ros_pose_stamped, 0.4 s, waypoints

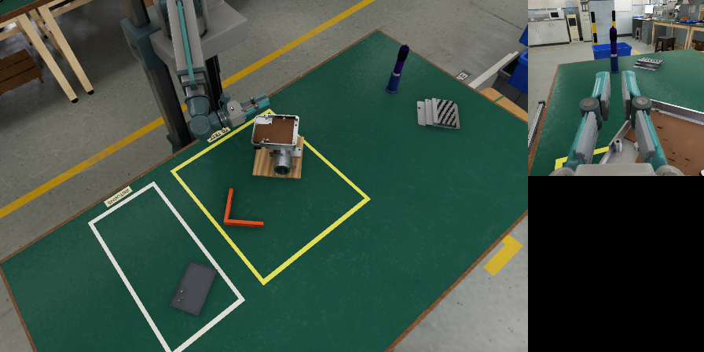R 520 5 218, 25 96 12, 97 -25 0, 12. Base. Camera 1283 -537 1185, -45 31 -84, 62 78 -5
pose: {position: {x: 0.5199, y: 0.0053, z: 0.2176}, orientation: {x: -0.525, y: -0.403, z: -0.592, w: 0.460}}
gripper: {position: 0.0123}
base: {forward: 0.0000, left: 0.0000, turn_left: 0.000}

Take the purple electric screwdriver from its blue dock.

pose: {position: {x: 0.5198, y: 0.0045, z: 0.2170}, orientation: {x: -0.525, y: -0.402, z: -0.595, w: 0.456}}
base: {forward: 0.0000, left: 0.0157, turn_left: 0.000}
